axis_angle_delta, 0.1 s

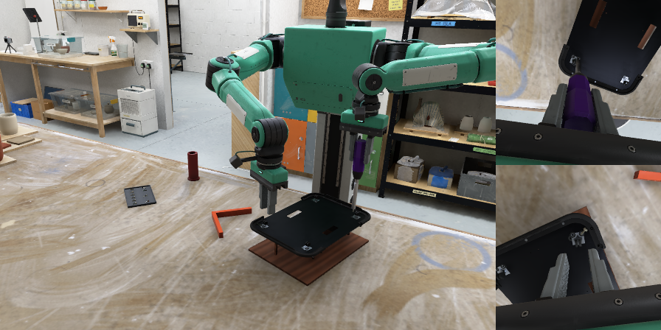R 693 75 139, 0 0 -100, -49 -87 0, 26. L 525 261 263, 0 0 -100, -6 -100 0, 29. Base. Camera 1539 510 650, -80 -47 -38, -51 86 1

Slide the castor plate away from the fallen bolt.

right position: 0.0 -0.1 -0.9; rotation: -0.13 0.14 -0.98 0.5; gripper: 2.2
left position: -0.1 0.0 -0.4; gripper: 1.9
base: 0.0 0.0 0.0
